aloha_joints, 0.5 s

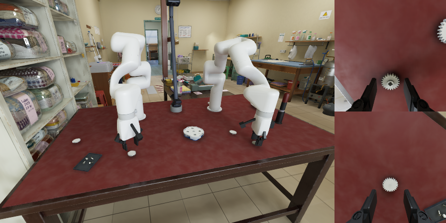R joints 23 13 -29 131 10 39 -43, 513 -377 75, 0 0 -100, 50 -87 0, 54. L joints 28 29 -27 115 21 41 -123, 580 306 36, -1 -1 -100, -93 36 1, 54. Camera 1170 -324 527, -89 19 -41, 21 98 -2
[0.487, 0.511, -0.466, 2.013, 0.361, 0.709, -2.150, 0.61, 0.401, 0.226, -0.506, 2.281, 0.177, 0.673, -0.756, 0.61]

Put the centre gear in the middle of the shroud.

[0.479, 0.527, -0.455, 2.013, 0.370, 0.693, -2.156, 0.61, 0.401, 0.226, -0.506, 2.281, 0.177, 0.673, -0.756, 0.61]
